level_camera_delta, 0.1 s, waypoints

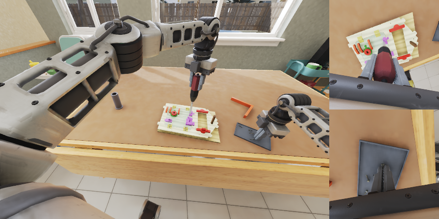R 442 443 299, 0 100 0, -18 0 -98, 2. L 141 252 443, 2 100 1, 71 -1 -70, 34. Base. Head 20 42. Camera 458, 0 67 74, 100 0 0

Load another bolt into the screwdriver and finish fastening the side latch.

R500501500500500500499 L500506500500500500466 B500500500 E499500
